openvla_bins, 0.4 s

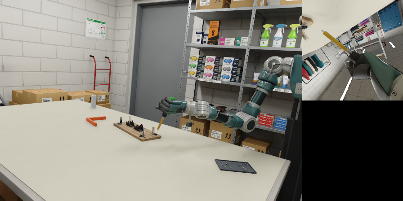R 30 5 1130, -80 -47 37, -55 35 -75, 0, tips 35 64 103, 20 38 68, 6 37 68, -9 33 63, -22 31 60. Base. Camera 420, 9 -98 -18

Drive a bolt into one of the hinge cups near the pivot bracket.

92 114 174 90 158 138 0 128 128 128 128 128 128 128 128 129 128 128 128 128 128 128 128 128 128
